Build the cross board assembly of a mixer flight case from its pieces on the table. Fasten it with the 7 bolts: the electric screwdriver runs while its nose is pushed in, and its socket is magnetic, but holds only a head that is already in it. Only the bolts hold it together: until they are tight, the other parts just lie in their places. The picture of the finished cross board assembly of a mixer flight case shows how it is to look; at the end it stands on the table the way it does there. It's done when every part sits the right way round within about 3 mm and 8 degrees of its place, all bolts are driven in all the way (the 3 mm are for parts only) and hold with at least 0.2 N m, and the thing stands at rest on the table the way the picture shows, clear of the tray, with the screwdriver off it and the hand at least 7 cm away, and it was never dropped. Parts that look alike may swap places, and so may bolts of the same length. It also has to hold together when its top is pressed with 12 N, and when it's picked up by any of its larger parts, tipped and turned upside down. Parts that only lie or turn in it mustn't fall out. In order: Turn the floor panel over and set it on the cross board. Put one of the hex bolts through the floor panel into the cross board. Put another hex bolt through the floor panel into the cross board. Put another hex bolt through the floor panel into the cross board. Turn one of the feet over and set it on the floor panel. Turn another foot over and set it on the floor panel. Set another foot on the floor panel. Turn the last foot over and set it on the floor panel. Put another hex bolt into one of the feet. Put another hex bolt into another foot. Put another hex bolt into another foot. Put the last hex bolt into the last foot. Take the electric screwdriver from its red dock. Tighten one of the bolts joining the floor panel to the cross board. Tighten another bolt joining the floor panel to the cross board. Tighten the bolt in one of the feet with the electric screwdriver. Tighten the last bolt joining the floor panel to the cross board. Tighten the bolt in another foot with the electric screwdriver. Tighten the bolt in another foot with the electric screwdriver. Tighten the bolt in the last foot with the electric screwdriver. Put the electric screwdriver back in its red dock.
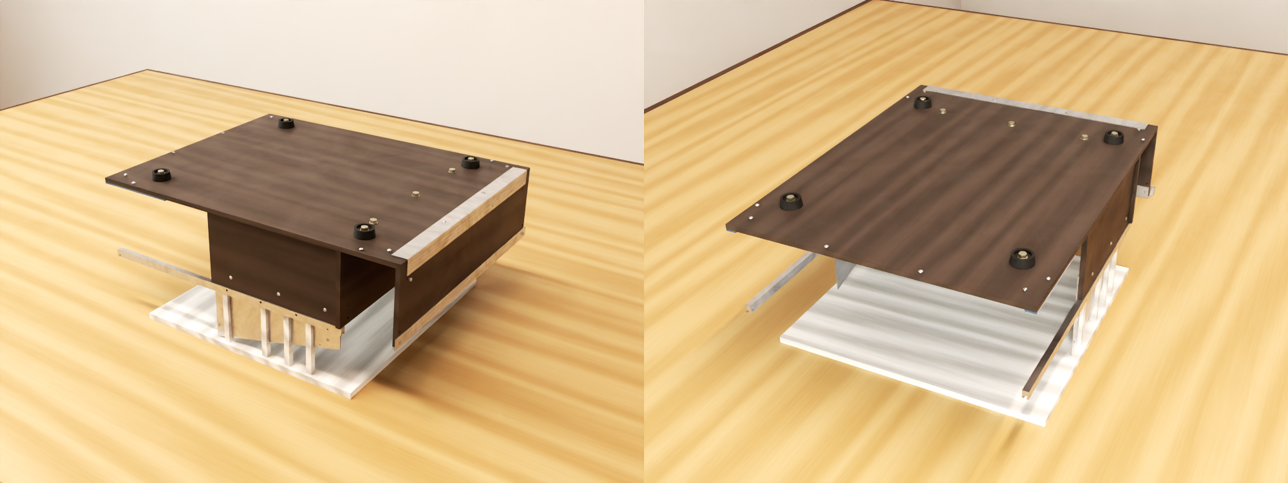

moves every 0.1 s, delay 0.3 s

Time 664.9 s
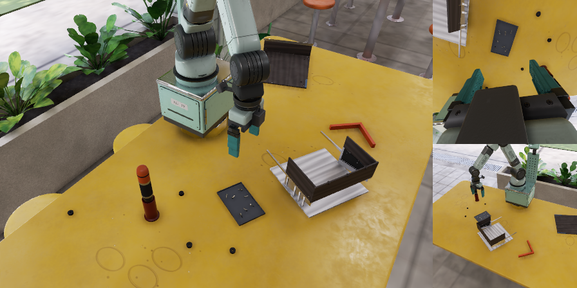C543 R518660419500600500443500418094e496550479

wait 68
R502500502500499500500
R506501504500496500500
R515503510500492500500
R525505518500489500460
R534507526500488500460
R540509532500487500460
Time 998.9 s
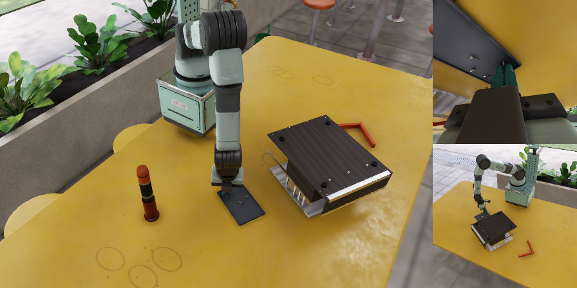C543 R509724430502597525400500508006e503590438

R517474513517506497500
R519475514518506496500
R520475516518506496500
R522476516518507496500
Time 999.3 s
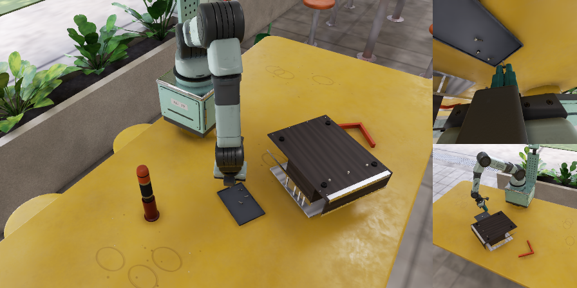C543 R513714433506591541401500515006e502586440

R523477516518507495500
R523477516517507494500
R524477516517506494500
R524478516517506494500
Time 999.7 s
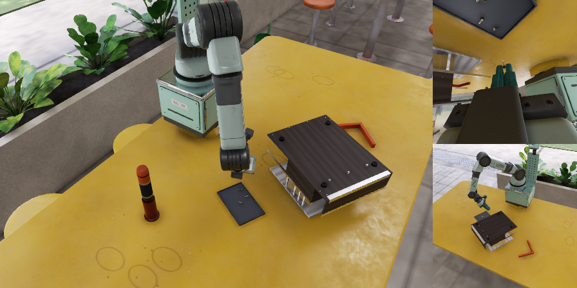C543 R521704440516578561403501524006e501586440

R524479515517506494500
R524480515517507493500
R524480514516507493500
R524481514516507493500
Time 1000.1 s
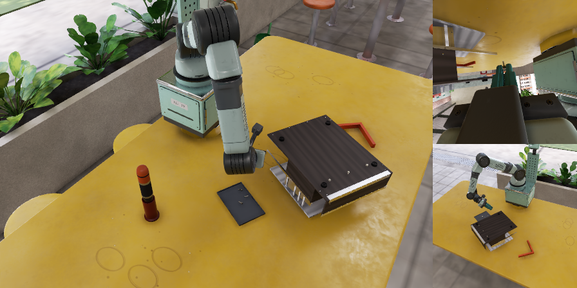C543 R531695447527559576406502533006e499588438

R523482514516506492500
R522484513516506491500
R522486512516507491500
R521488511516507491500
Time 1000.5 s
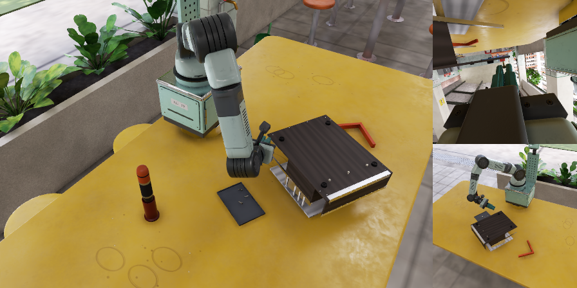C543 R540687452538540583409502541006e497592436

R519491510515506491500
R514496508513506492500
R511502505511505493500
R507507503509504494500
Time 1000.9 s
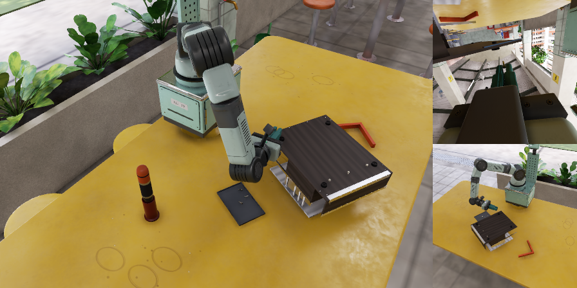C543 R550681458550512585414502551006e496599432

R504510502505502496500
R501510501
R500507500501501500500
R500504500
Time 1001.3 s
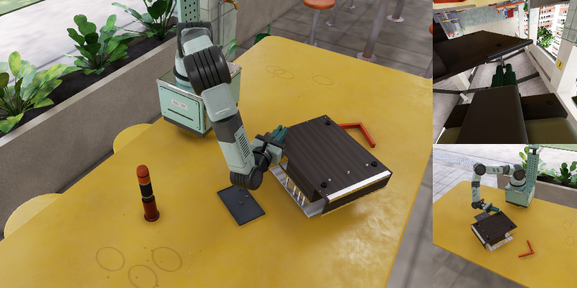C543 R554682460556495583417503556006e494609429

R500501500500500500500
hold
hold
Re510497502
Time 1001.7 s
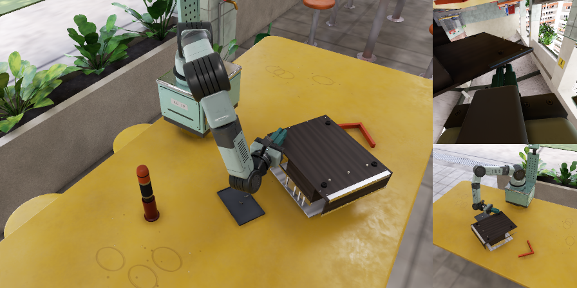C543 R554685460557493582418502557006e494613428

hold
hold
hold
hold
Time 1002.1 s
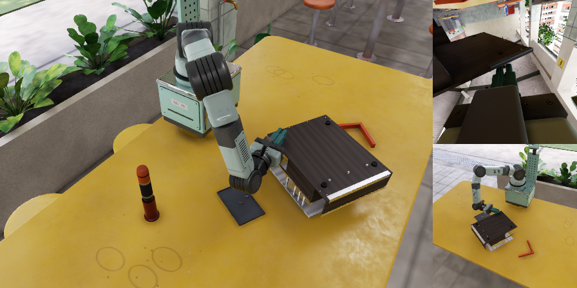C543 R554685460557493582418503557006e495613428

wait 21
R500501500
R500502500499500499500
R500503500
R500503500
R500502500499500500500
R500502500
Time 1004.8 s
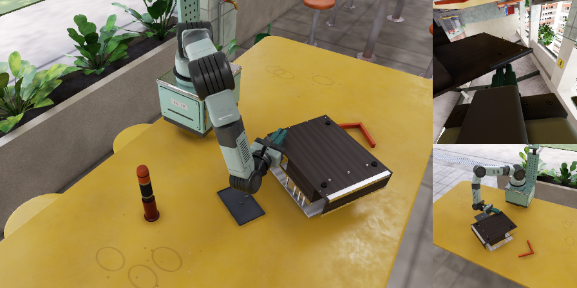C543 R554685460557493582418503557006e497613428

hold
R500502500
hold
R500502500
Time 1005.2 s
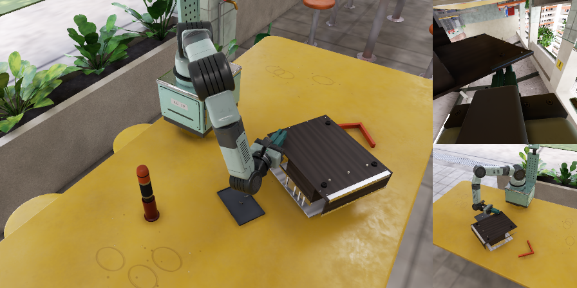C543 R554686460557494582418504557006e497613428

hold
hold
hold
hold
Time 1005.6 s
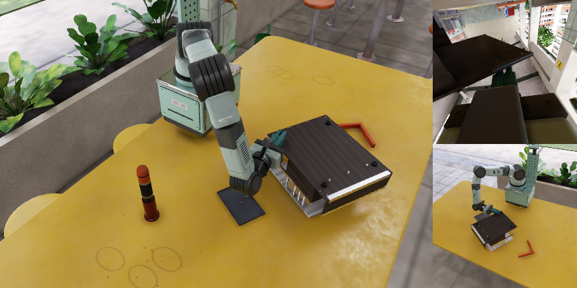C543 R554687460557494582418504557006e497614428

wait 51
R500501500
R500502500500500500514
R500501500500500500509
hold
R500500500
R500500500
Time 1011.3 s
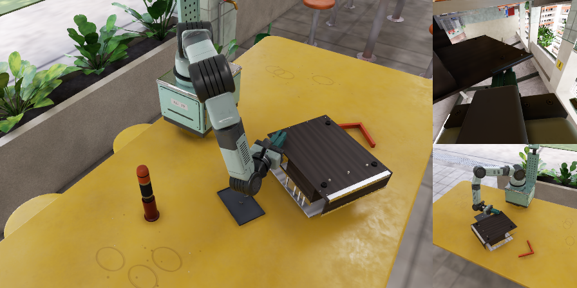C543 R554687460557494582418504557010e497614428

R500496500500499500500
R499491500499497501500
R498486500497493502500
R496484500495489503511
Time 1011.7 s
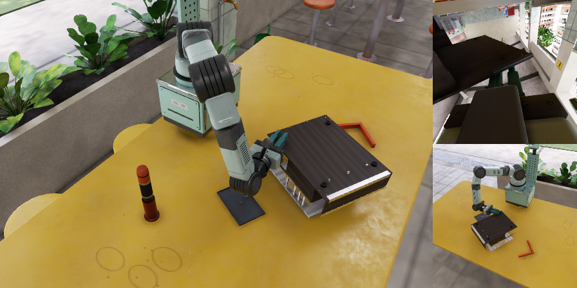C543 R554687460556494582418504557015e497614428

R494487499494486503500
R492491498493484503500
R491494497493483503500
R491496496492482503500
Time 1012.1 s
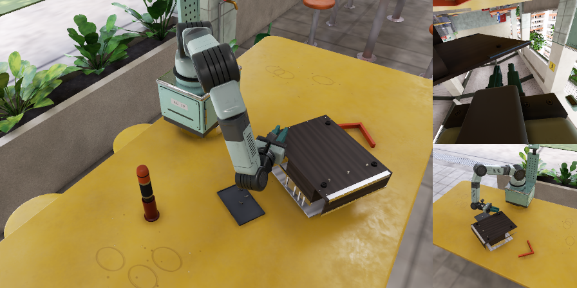C543 R553681460547500588412504547016e499608430

R490499495492482503500
R490501494492482502500
R489502494491482501500
R489502493491482501500
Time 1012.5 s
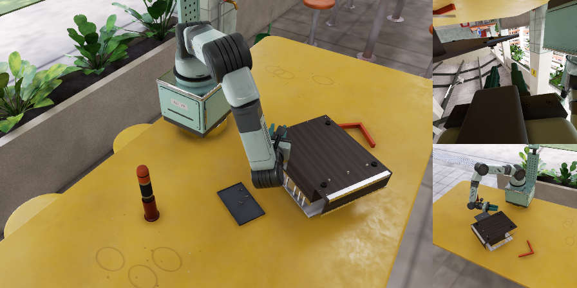C543 R549679458523512597403504523026e506603433

R488503492491482500500
R489505492491482500500
R489506492492482499500
R489506492492482499500
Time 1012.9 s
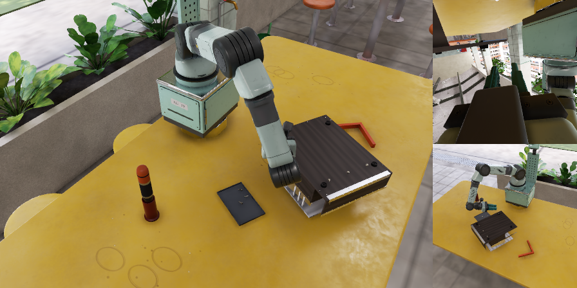C543 R545680455498524597400503497026e512601436

R489507491492482498500
R489507490491482497500
R489508490492482497500
R489508489492483497500
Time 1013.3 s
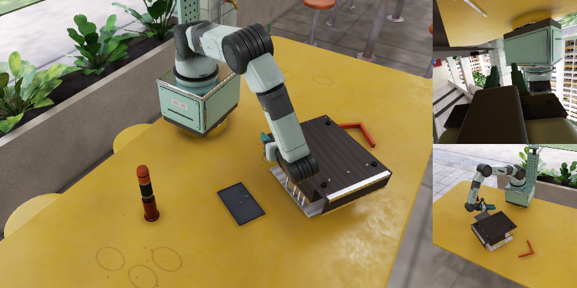C543 R540682452475536590404503472026e518600439

R489509489492482496500
R490509489492482495500
R490509489493481495500
R491509489493482495500
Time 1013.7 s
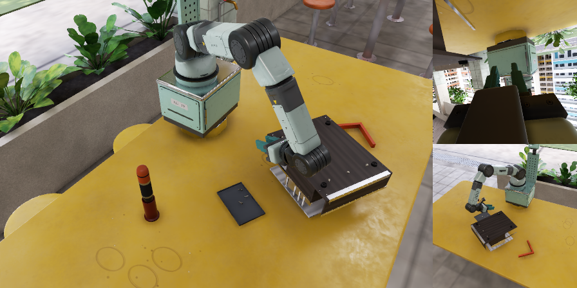C543 R536685448457546578413503451026e523598442

R491510489494483494500
R491511489494482494500
R491511488494482493500
R492511488494482493500
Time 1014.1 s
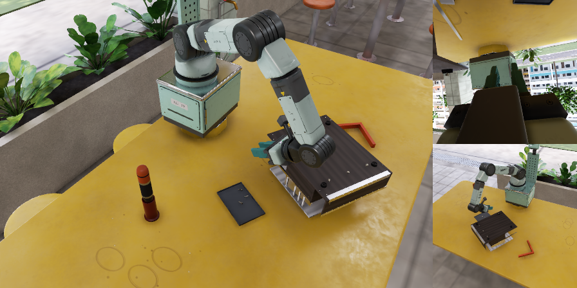C543 R531690443442558557431502428026e525595445

R492511489495482493500
R493512489496482493500
R493512489497482492500
R494512489497483492500
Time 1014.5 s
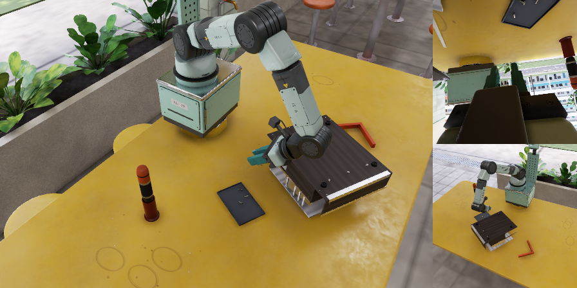C543 R528694438436567537452502412026e526591448

R494513489497482491500
R494514489497482491500
R494514489498482491500
R495514490499483492500
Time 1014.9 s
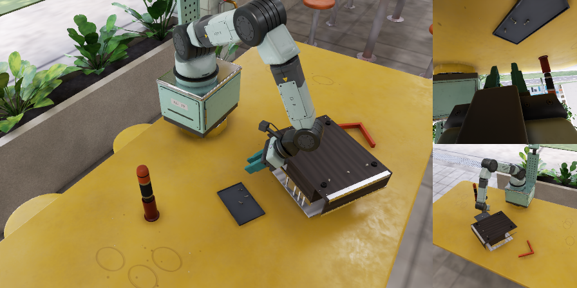C543 R525699433437576517476502403026e526587450

R495515491499483492500
R496516492500482491500
R496517492501482491500
R497517492501482491500
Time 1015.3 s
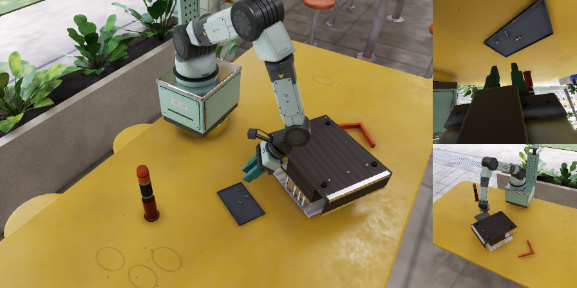C543 R523705429445583500501501400026e524585451

R498517494501483492500
R499517495502484492500
R499516496502486493500
R499514497501489495500
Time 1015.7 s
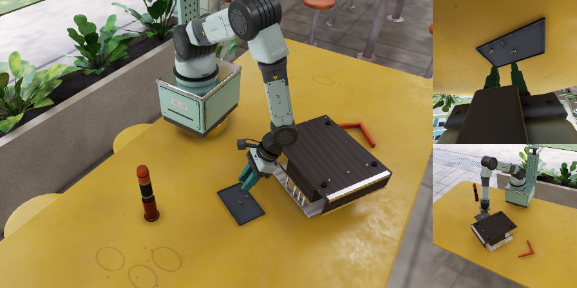C543 R521713426457590489527500404026e522584450

R500510499501492497500
R501506500501496498500
R500503500
R500501500500499499500
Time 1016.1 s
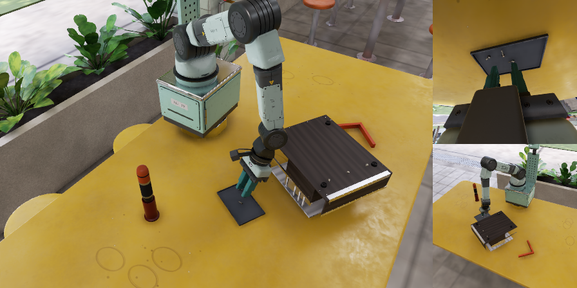C543 R521718424467593484543500410026e522586449

hold
hold
Re531500521
hold
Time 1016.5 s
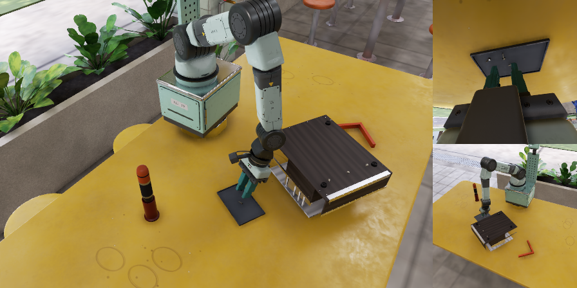C543 R521720424470594484547500412026e523586449

hold
hold
R500500500
hold
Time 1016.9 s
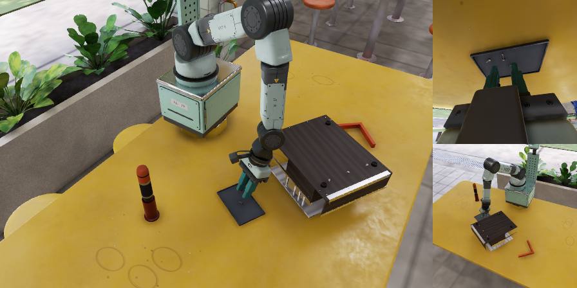C543 R521720424470594483547500412026e530586454

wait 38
R500500500500500500489
R500503500
R500507500
R500511500
R500512500
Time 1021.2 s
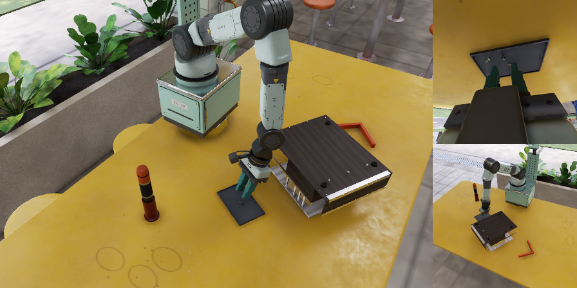C543 R521720424470594483547500412023e530586454

R500510500
R500506500
R500503500
hold
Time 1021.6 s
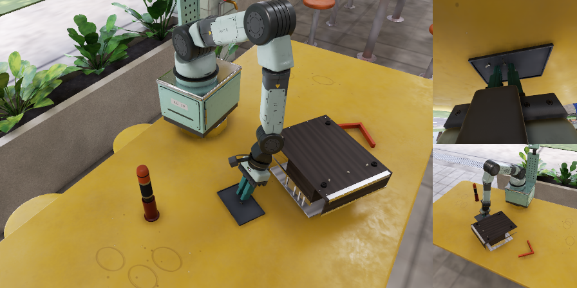C543 R521724424470594484547500412015e532590453

hold
R500500500500500500485
hold
hold
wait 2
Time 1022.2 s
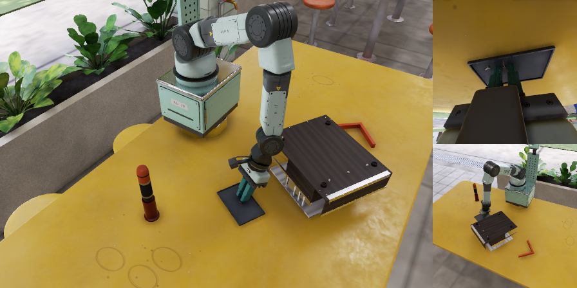C543 R521726424470594483547500412015e533591453

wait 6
Re507501505
hold
R501500500
hold
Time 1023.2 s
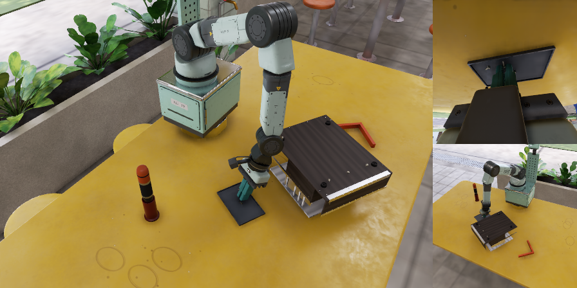C543 R521726424470594484547500412006e533591453

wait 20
R500498500
R500492500500500501500
R501484501499499502500
R505471503497496505500
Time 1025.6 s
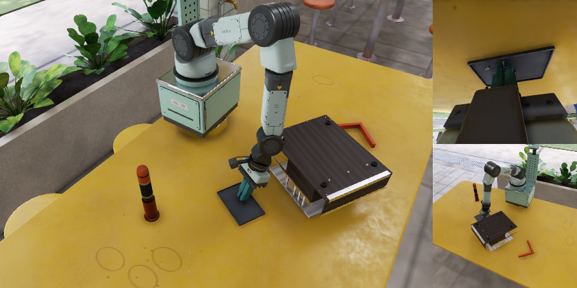C543 R521726424470594483547500412006e535592455

R509460507495493509500
R515457512493490512500
R521457516492489513500
R526460519491488513500
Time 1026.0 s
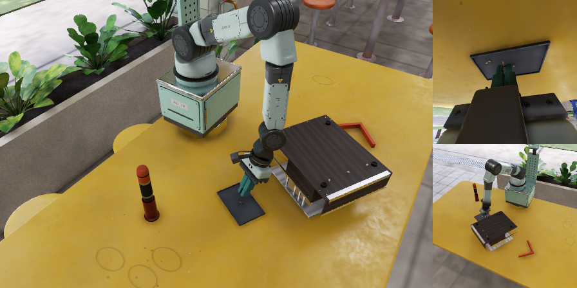C543 R522719425467593481549499413006e535586458

R528463521490489513500
R531468522489489513500
R532470523489489513500
R534473524489489512500
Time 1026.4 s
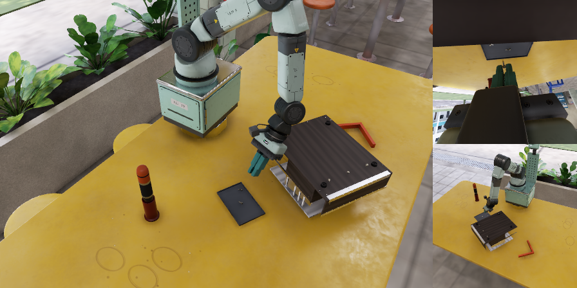C543 R530701431456583465562500422006e541576476

R535475525488488511500
R536477526488488511500
R536478526487488510500
R538480526487488510500
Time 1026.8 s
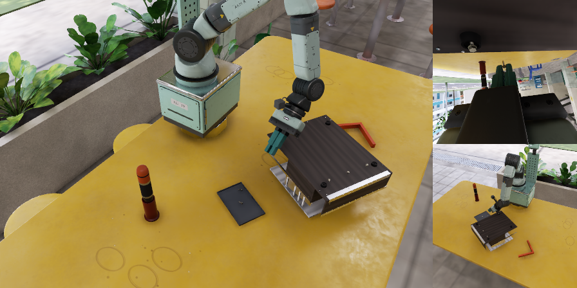C543 R543688441450568446574500432006e548573493

R538482526486489509500
R537485526486489508500
R538486527485488508500
R538488527485488508500
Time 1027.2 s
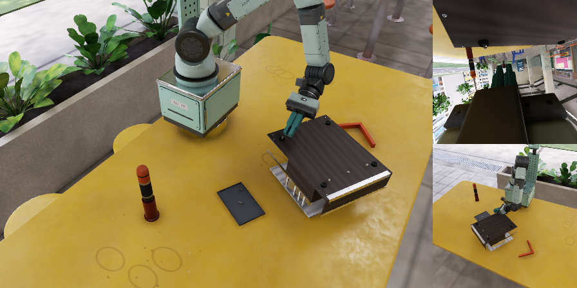C543 R558679452453549427584500446006e553576509

R537491526485488507500
R536494525485488506500
R534498524485488505500
R533503523485488504500
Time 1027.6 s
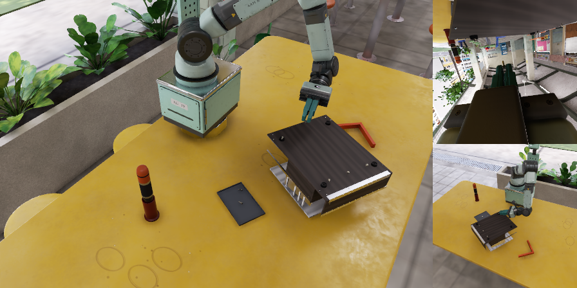C543 R573673463462528412592501460006e559584523

R530508522485489504500
R527515519485489503500
R521520515486490502500
R514524509490492502500
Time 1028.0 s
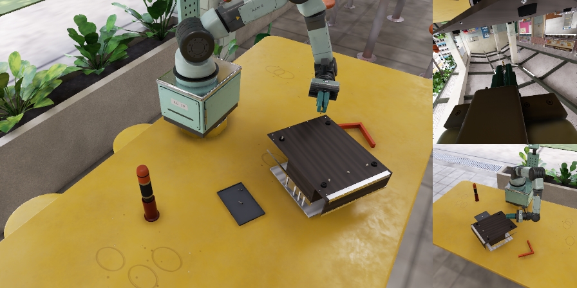C543 R587671473476505403597501476006e564596535

R507523505494494501500
R503518502497497500500
R501511501
R500505500500500500500
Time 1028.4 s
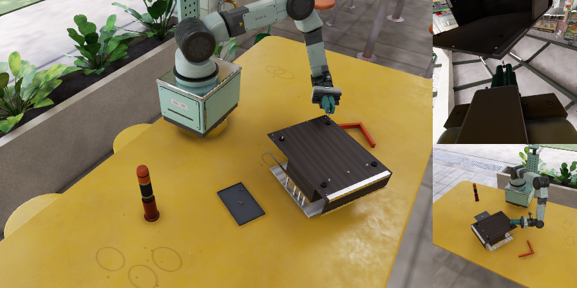C543 R596679480489486402599501489006e567614544

hold
hold
hold
Re498503508
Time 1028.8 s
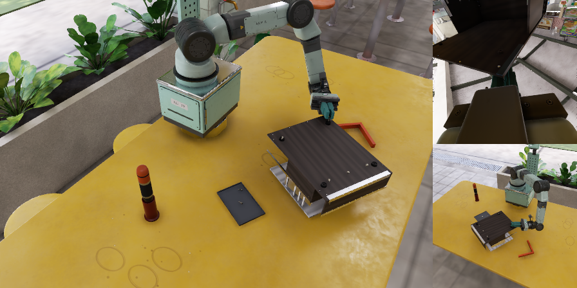C543 R597684480492483402600501492006e568620545

hold
hold
hold
hold
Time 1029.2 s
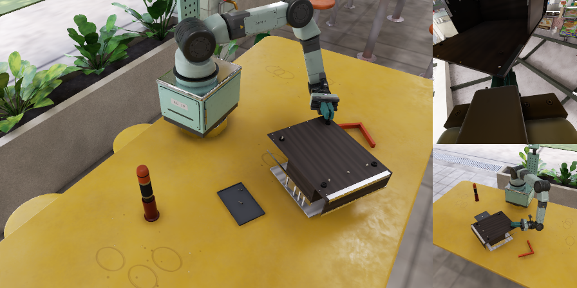C543 R597684480492483402600501492006e568621546

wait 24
R500501500
R500501500499500499500
R500502500
R500503500
R500503500499500500500
R500502500
